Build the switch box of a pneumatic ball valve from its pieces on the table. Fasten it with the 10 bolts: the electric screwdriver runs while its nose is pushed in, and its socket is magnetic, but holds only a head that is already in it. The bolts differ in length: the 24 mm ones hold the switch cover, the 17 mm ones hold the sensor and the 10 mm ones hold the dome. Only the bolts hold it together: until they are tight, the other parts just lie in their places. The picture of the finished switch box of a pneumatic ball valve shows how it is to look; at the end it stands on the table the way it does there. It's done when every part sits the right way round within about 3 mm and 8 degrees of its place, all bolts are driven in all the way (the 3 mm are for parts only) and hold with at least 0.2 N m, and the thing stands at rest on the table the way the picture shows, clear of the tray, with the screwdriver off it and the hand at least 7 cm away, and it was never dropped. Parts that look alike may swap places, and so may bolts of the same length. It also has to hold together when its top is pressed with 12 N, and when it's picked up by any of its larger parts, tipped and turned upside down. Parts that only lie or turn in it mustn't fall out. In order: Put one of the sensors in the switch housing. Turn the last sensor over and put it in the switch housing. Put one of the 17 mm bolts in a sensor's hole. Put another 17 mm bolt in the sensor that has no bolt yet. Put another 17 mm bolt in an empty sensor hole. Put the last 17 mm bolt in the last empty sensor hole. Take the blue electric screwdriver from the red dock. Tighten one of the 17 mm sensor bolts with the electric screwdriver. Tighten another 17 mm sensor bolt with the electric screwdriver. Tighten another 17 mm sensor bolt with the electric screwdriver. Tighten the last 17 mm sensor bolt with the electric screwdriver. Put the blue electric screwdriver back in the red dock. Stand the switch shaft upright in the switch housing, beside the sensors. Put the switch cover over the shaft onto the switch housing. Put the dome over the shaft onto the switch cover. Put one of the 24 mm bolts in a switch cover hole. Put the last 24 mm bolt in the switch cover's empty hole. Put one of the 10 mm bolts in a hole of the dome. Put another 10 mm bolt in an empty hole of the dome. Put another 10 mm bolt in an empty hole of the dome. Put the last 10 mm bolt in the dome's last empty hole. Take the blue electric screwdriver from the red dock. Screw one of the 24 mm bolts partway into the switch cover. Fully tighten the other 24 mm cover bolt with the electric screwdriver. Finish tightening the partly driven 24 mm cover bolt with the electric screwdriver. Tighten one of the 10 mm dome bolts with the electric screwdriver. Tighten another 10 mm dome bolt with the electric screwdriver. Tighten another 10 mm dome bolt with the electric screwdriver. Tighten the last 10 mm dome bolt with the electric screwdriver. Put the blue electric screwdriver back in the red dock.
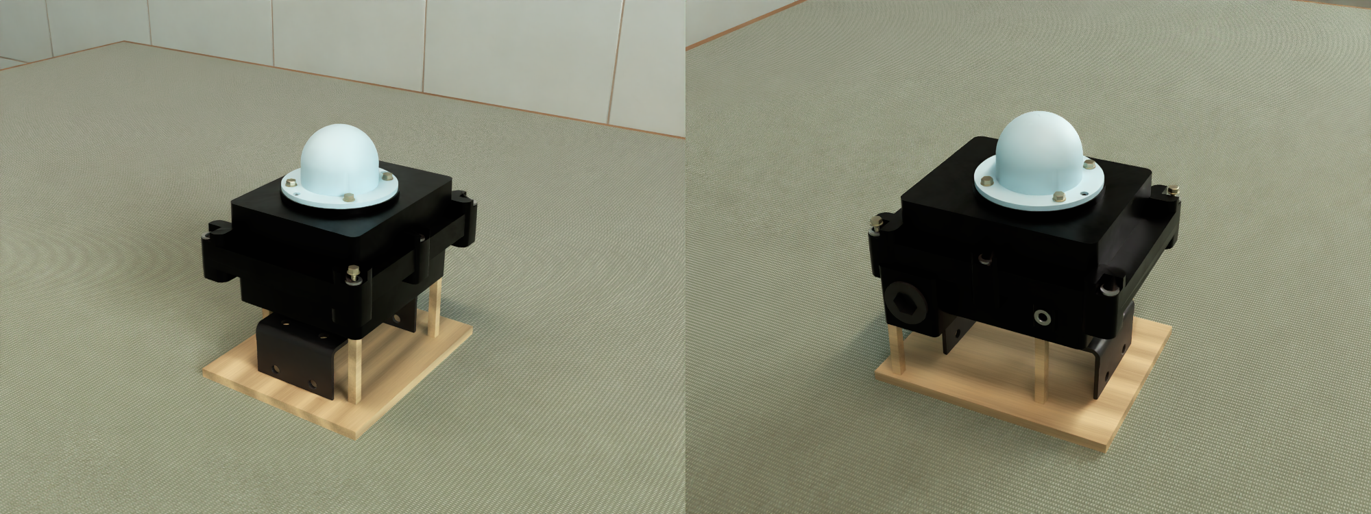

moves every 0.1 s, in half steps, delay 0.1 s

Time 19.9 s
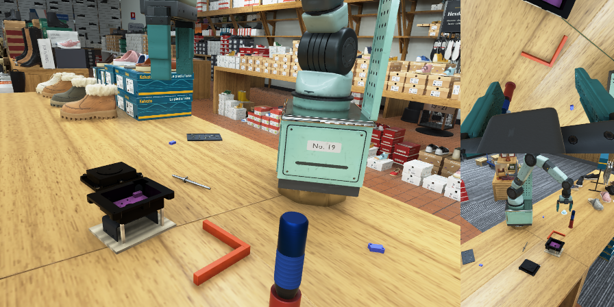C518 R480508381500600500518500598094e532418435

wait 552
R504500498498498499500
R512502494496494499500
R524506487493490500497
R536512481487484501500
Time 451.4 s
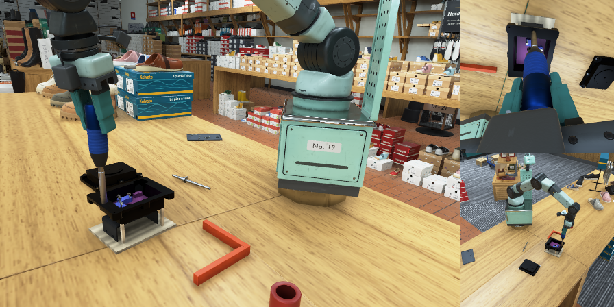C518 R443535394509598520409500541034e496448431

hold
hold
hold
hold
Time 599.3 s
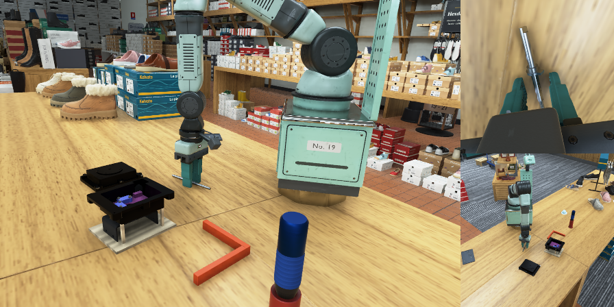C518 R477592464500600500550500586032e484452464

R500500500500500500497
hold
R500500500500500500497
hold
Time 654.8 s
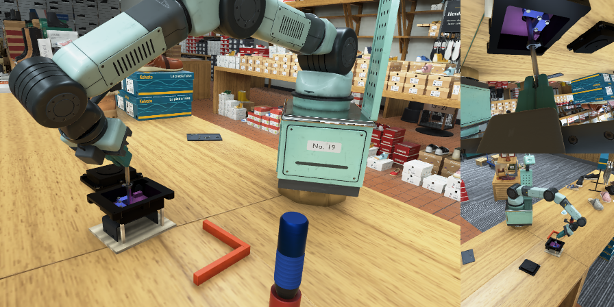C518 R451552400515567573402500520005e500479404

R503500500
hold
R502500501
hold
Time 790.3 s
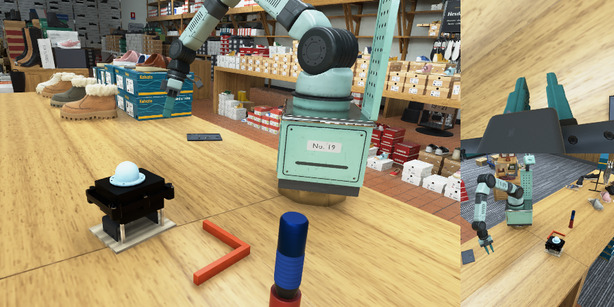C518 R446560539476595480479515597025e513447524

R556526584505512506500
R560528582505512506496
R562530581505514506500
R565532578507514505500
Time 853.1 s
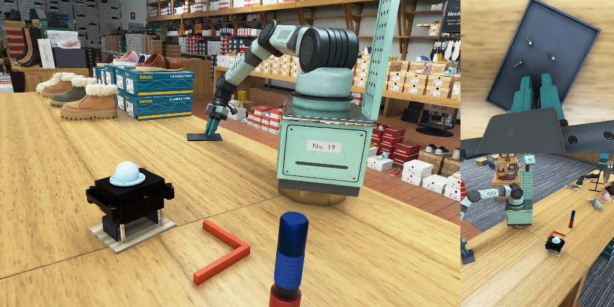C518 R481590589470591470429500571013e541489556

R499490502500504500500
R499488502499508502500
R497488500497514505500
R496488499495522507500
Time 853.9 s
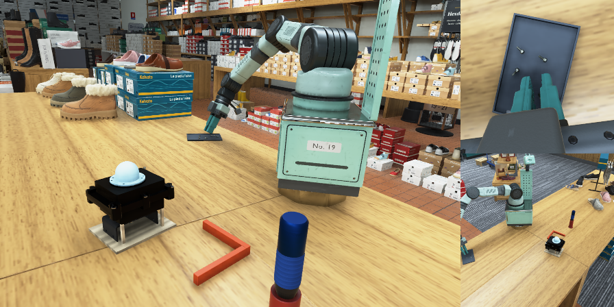C518 R479587589458587476450500586013e548485557

R494494501494536508500
R496496502494536508500
R495496504493534507500
R495496504493536507500
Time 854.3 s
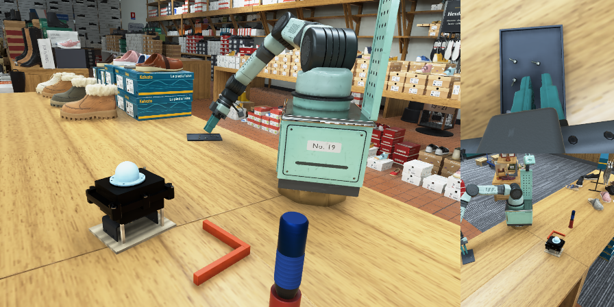C518 R478586590447584485474501597013e553482558

R496496502491536506500
R499498502492536504500
R496498502492536504500
R496498502492536504500
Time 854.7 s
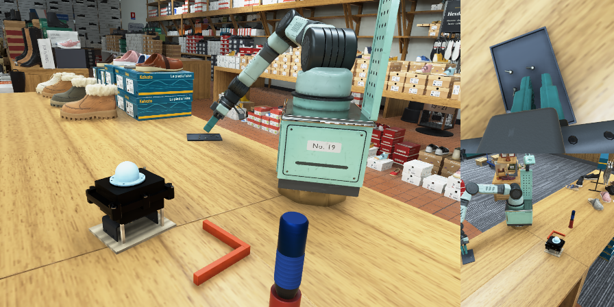C518 R477585590442581493497506600013e557480558

R498496503492536504500
R498496503492534501504
R498496503492534501500
R498498503492536501500
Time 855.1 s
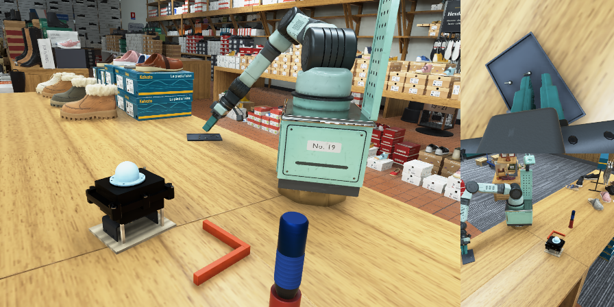C518 R477584591440580505526513596013e558478557

R500498503492536501497
R499498502493536500500
R500498503493536500500
R500498503491536499500
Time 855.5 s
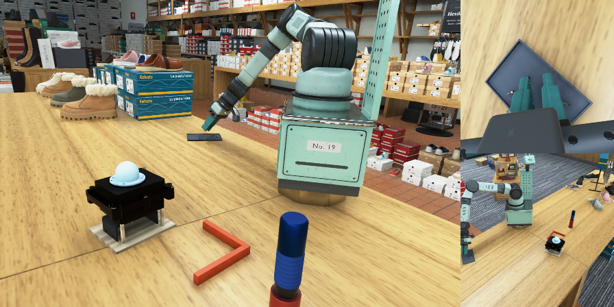C518 R476584591442580516550519585014e557475557

R500498503491536499500
R499498502494536498500
R500498503494536498500
R499498502492536497500
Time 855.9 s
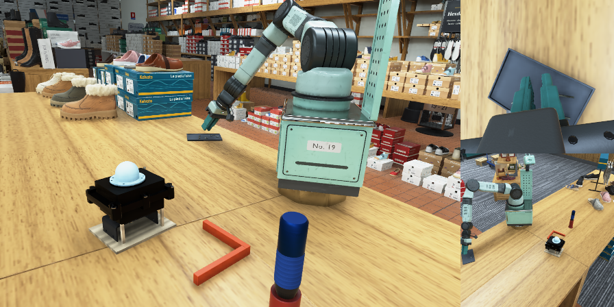C518 R477584592449582526571523567014e553472555

R500498503493536495500
R502498501495536497500e465484487
R503498502495536497500
R502498501493536495500
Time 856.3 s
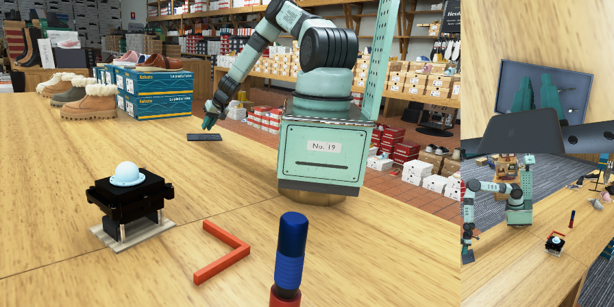C518 R477583592459584535586524545014e546468553

R502498501493536495500e451482480
R503498500496536495504
R503498500496538495500
R503498500495536494500
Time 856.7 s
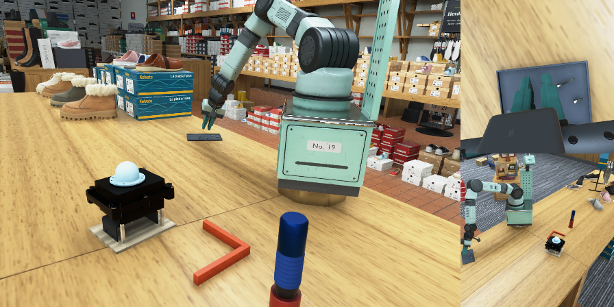C518 R477583592472587541596522519018e536465549

R503498500495536494497e456492479
R503498500496536495500
R504498501496536495500
R503498500495536494500
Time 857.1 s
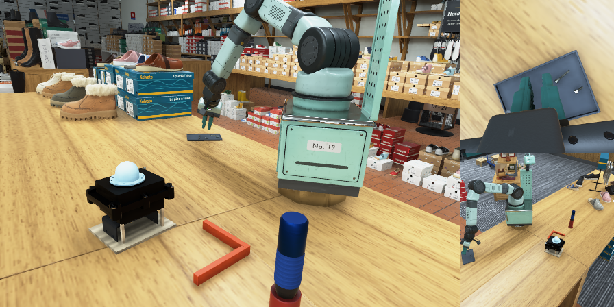C518 R478583593485589543598519495015e527463544

R504498498495536494500
R502498497496536495500
R502498497496536495500
R504498498496536495500
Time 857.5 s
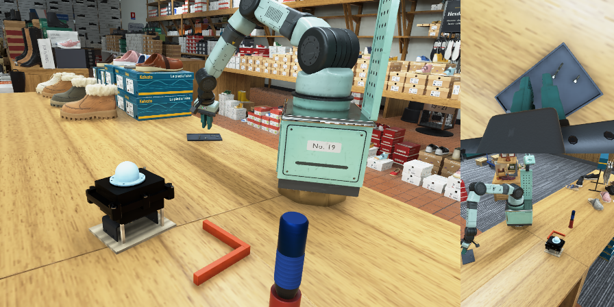C518 R479582592502591542593514466015e523465543

R504498498493536495500
R502498497493536495500
R502500497496536495500
R502500497496536495500
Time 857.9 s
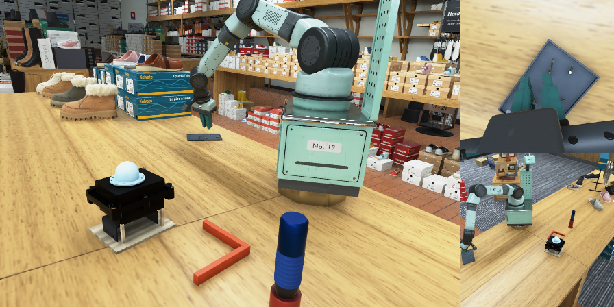C518 R479582592516592536581509442015e521469543

R502498497493536495500
R503498495493536495500
R501498496495534497500
R501498496495530497500
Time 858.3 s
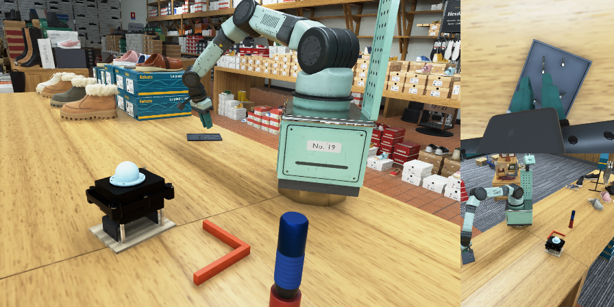C518 R480581591527593526563503422015e518474544

R500498497495522497500
R500500497497514498500
R501500498498508499500
hold
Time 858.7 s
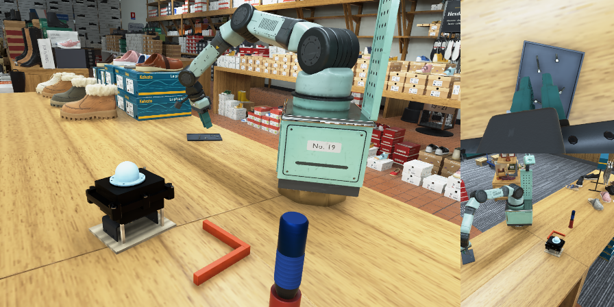C518 R480581590532593519550500414015e517478544

hold
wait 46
R500502500501500498500
R502504501505500493500
R503506502506500487500
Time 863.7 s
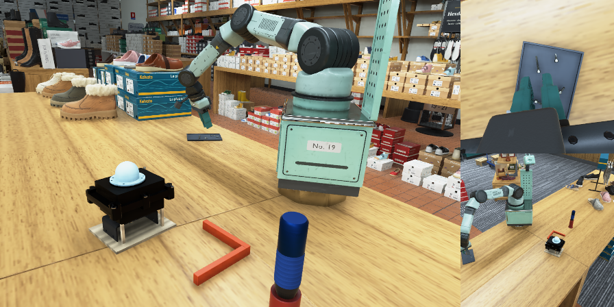C518 R480581590533593519550500413015e516478544

R505508503510500483500
R509510504515500476500
R509512504515500472500
R509512501516500470500
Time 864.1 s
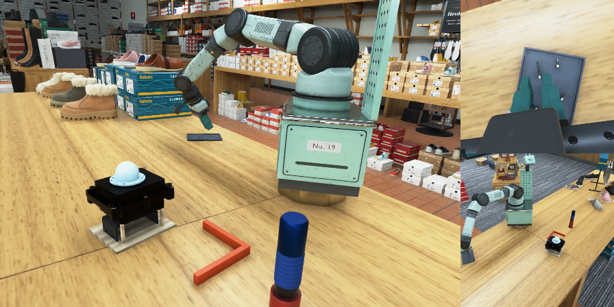C518 R481583591544586525550500413015e510483541

R508512503516500470500
R508512503515500472500
R509512504513500478500
R506512502510498485500
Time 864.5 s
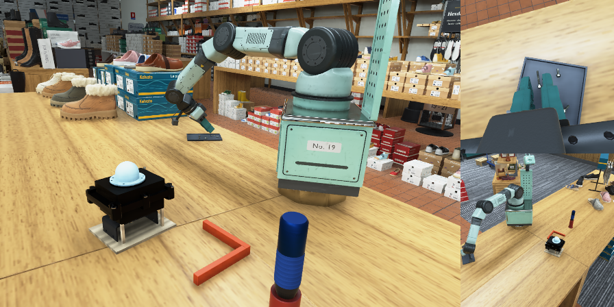C518 R483585591561571534550499413015e502494535

R505512503506498492500
R503510502503500495500
R503508502
hold
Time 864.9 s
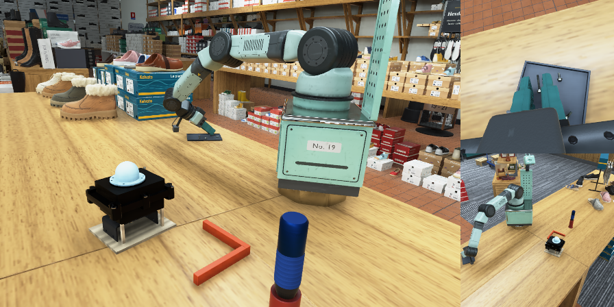C518 R484588592566565538550500413015e499500533

hold
hold
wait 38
R500504500
R500506500
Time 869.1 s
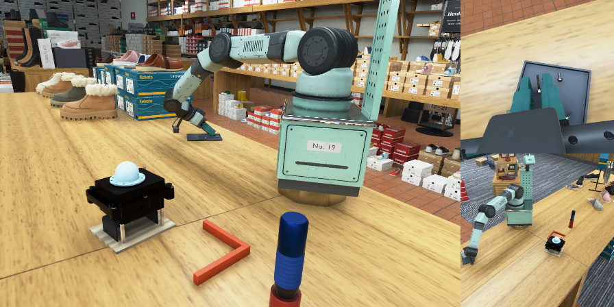C518 R485588592566564538550500413015e499501533

R501506498
R502504501
R502504501
hold
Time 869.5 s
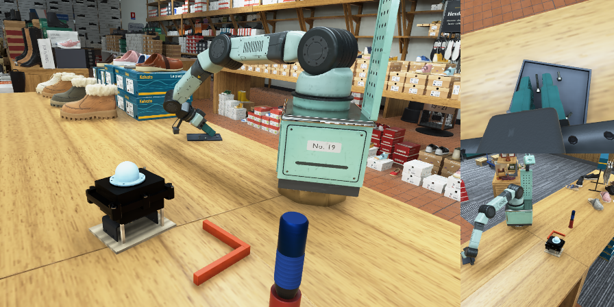C518 R485589592566564538550500413015e499502533

hold
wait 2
R500502500498500499497
hold
R501502498499500502497
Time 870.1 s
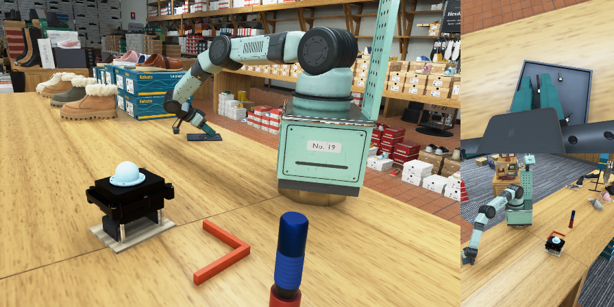C518 R485589592567564538550500413012e499502533

hold
R501502498500500500497
hold
hold
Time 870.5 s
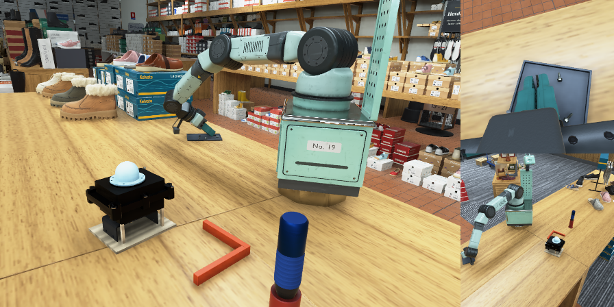C518 R485589592567564538550500413006e499502533

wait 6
Re515506513
hold
hold
hold
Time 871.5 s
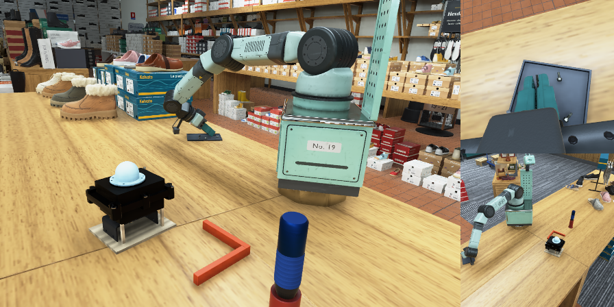C518 R485589592566564538550500413006e501503534

hold
hold
hold
hold
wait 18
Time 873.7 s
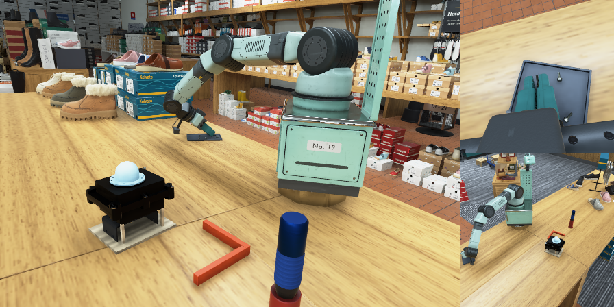C518 R485589592567564538550500413006e501503534

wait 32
R500500500
R499496502
R496486499
R492476494502500501500
R482466484505500503500
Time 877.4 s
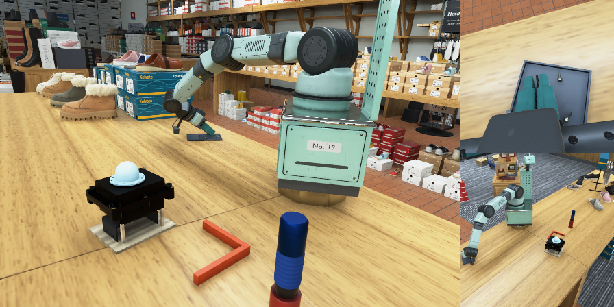C518 R485588592566564538550500413006e501502534

R469458475507500507500
R452454464512500511500
R442454454515500513500
R432456444517500514500
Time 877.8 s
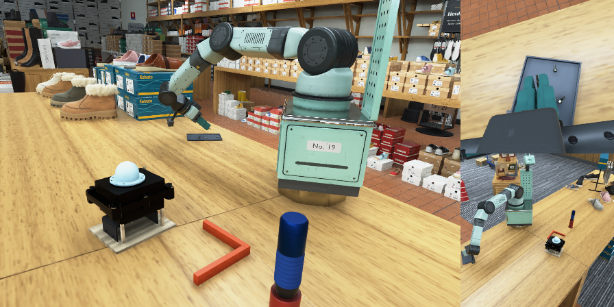C518 R478580587563565542550507414006e499492532

R428460439517502514500
R425462432517502517500
R431462431517502517500
R435464429516502519500
